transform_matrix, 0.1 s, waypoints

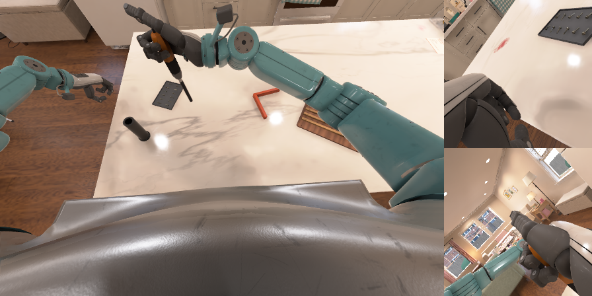R 428 147 339, -60 80 0, 80 60 0, 0, tips 67 94 79, 22 43 71, 5 36 61. L 610 455 41, -1 1 -100, -87 50 1, 3, tips 18 -34 107, 18 -60 108, 6 -44 74. Base. Head -4 68. Camera 135 -7 550, 37 -2 -93, -7 -100 0
right matrix: -0.003 0.800 -0.600 0.428 -0.003 0.600 0.800 0.147 1.000 0.004 0.001 0.339; gripper: 0.000; thumb: 0.067 0.094 0.079; index: 0.022 0.043 0.071; middle: 0.005 0.036 0.061
left matrix: -0.496 -0.868 -0.008 0.610 -0.868 0.496 0.011 0.455 -0.006 0.013 -1.000 0.041; gripper: 0.003; thumb: 0.018 -0.034 0.107; index: 0.018 -0.060 0.108; middle: 0.006 -0.044 0.074
base: 0.000 0.000 0.000
head: -0.068 1.186

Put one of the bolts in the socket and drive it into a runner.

right matrix: 0.000 0.799 -0.601 0.428 -0.003 0.601 0.799 0.149 1.000 0.002 0.003 0.339; thumb: 0.063 0.096 0.079; index: 0.022 0.045 0.067; middle: 0.005 0.040 0.056
left matrix: -0.500 -0.866 -0.004 0.610 -0.866 0.500 0.007 0.457 -0.004 0.007 -1.000 0.040
base: 0.001 -0.028 -0.097
head: -0.056 1.187
